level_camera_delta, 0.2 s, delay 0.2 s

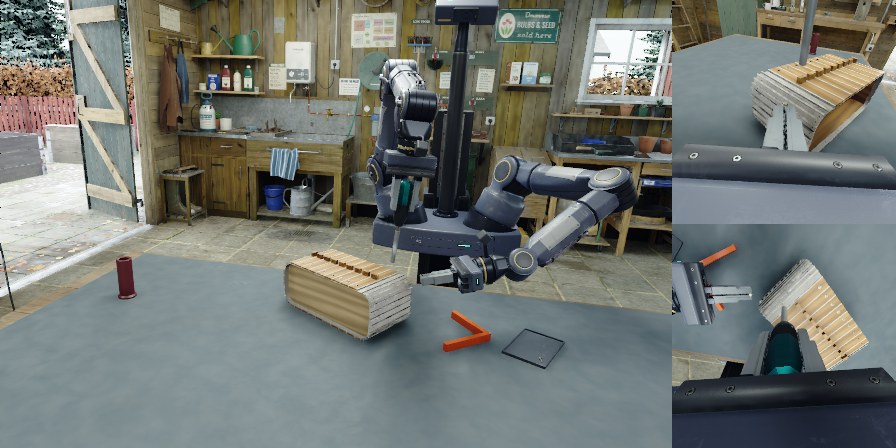R 161 253 1053, -9 100 2, -99 -9 -14, 31. L 226 429 1040, -98 19 -2, -2 0 100, 2. Base. Camera 567, 1 28 96, 100 -3 0

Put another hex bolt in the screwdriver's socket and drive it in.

R555503478494498489469 L500500500500500500498 B500500500
